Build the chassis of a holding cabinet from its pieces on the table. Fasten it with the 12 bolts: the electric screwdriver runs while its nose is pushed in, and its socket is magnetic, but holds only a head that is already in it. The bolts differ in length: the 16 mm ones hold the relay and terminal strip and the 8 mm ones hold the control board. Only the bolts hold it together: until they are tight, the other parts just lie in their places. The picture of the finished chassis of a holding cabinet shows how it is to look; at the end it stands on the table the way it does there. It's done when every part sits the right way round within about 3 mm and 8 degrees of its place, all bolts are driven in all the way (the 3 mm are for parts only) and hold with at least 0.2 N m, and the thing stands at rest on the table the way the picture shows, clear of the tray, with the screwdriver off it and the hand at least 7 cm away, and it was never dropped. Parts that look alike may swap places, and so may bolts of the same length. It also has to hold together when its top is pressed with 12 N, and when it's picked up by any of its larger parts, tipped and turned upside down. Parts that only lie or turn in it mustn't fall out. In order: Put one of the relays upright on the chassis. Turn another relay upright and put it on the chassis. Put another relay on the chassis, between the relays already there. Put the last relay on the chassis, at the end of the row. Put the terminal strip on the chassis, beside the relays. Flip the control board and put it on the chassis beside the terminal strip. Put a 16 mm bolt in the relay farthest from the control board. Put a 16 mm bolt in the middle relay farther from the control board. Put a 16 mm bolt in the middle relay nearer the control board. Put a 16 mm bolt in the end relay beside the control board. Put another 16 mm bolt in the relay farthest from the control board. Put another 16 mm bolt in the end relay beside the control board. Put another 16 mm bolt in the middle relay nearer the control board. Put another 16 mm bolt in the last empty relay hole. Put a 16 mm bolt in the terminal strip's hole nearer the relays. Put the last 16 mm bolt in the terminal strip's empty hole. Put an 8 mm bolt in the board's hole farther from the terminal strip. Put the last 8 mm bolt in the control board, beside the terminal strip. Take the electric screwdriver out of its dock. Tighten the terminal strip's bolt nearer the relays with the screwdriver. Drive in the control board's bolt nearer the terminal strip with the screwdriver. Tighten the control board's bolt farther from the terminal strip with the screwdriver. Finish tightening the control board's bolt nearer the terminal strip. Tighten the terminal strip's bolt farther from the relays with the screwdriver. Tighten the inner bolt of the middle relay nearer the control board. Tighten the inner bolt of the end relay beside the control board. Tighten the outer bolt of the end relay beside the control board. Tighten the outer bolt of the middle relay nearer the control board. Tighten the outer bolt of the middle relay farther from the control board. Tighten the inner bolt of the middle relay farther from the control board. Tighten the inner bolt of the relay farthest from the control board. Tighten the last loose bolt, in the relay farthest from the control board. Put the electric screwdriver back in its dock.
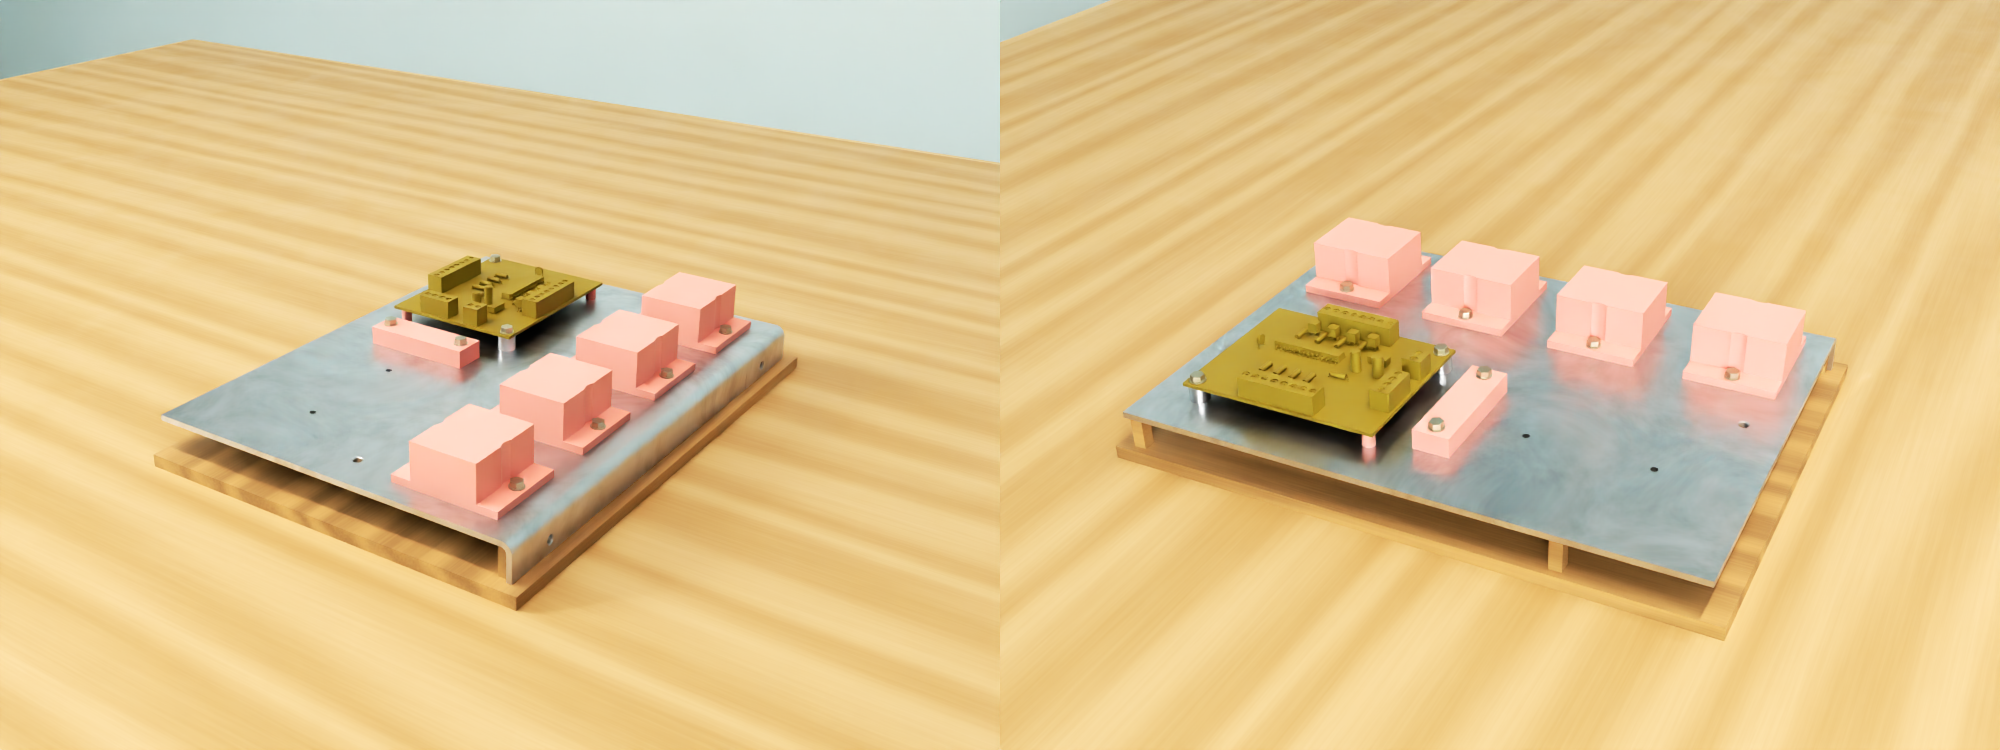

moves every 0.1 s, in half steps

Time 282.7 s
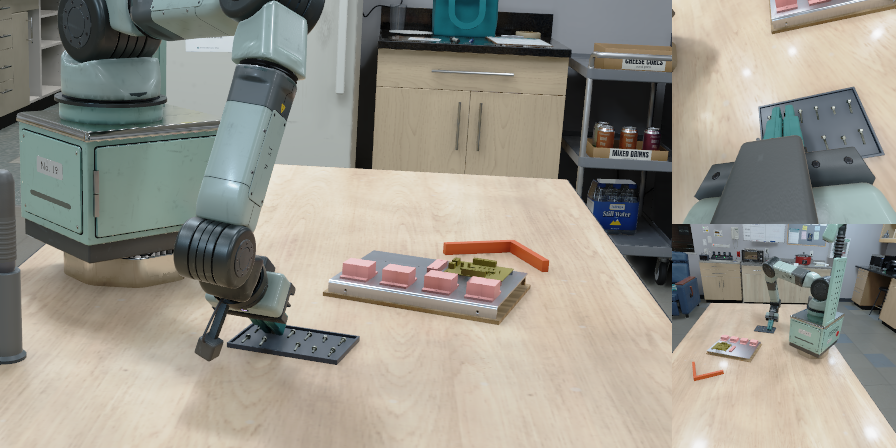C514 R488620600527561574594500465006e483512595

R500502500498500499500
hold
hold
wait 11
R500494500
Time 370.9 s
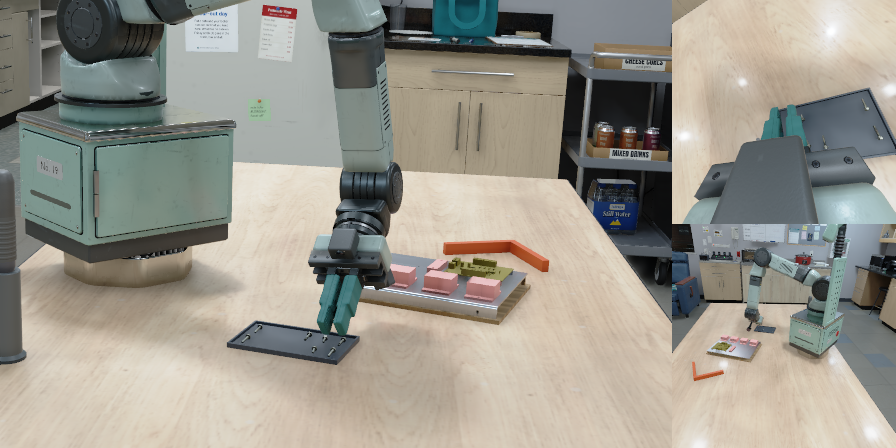C514 R506614581480561424407511534011e497499619

R500502500
hold
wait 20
R500502500
R499510502
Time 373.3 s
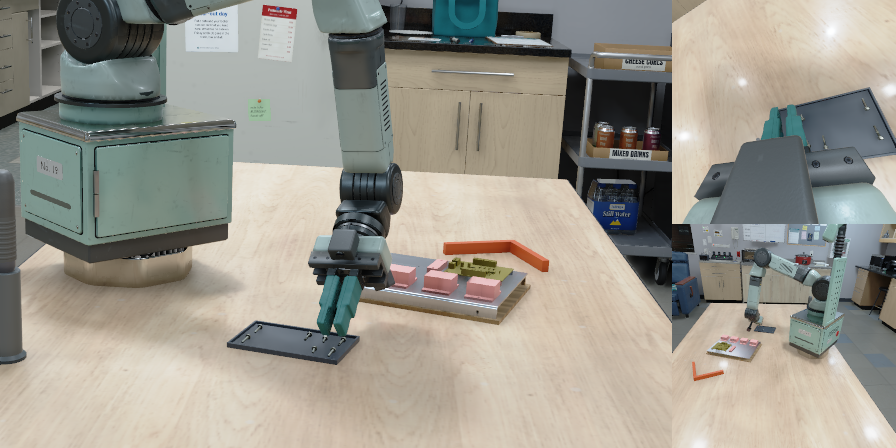C514 R506614581480561424407511534011e498500619

R499518502500498500500
R500522500
R500520500
R500514500
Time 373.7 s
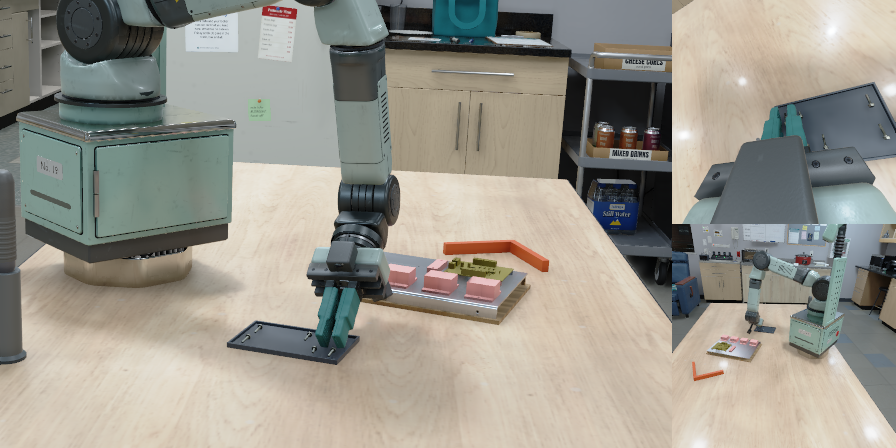C514 R506619581480561424406511533011e499504619

R502506501
hold
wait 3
R500500500500500500489
hold
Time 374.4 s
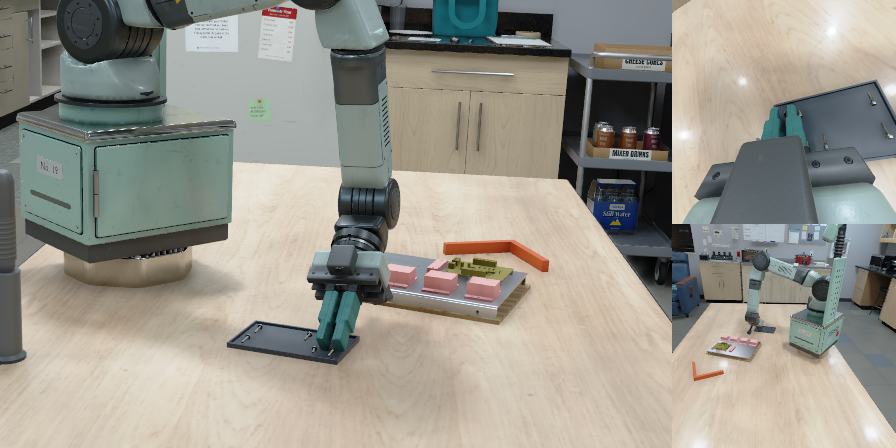C514 R506619581480561423406511533011e499504619

hold
hold
hold
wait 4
Re511496523
